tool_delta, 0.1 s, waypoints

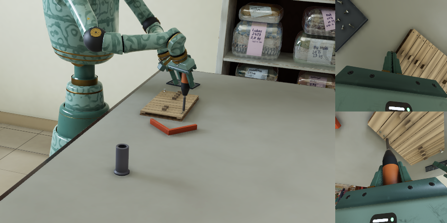R 110 503 1722, 33 89 32, -70 0 71, 37. L 73 580 1996, 41 91 -1, 9 -5 -99, 2. Base. Camera 643, 2 34 94, 100 -6 0

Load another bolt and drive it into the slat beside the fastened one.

R502500504500500500463 L477579496493518524498 B500499500
